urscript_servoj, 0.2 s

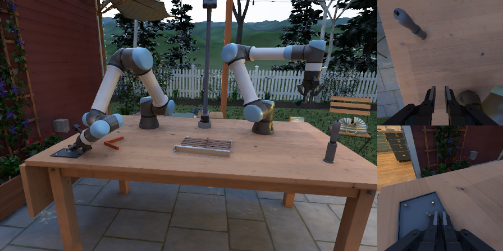R joints -19 40 105 137 148 -80, 584 -671 26, -34 -77 -54, -91 41 0, 6. L joints -54 -28 119 91 90 -61, 338 573 290, -1 0 -100, -13 -99 0, 18. Camera 1563 51 470, -95 -11 -28, -12 99 1
servoj([-0.3279, 0.6937, 1.8401, 2.3908, 2.5774, -1.4034]) # right
rq_move(238) # right
servoj([-0.9381, -0.4955, 2.0811, 1.5862, 1.5721, -1.0688]) # left
rq_move(202) # left

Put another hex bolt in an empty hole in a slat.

servoj([-0.3282, 0.6953, 1.8406, 2.3923, 2.5768, -1.4036]) # right
rq_move(255) # right
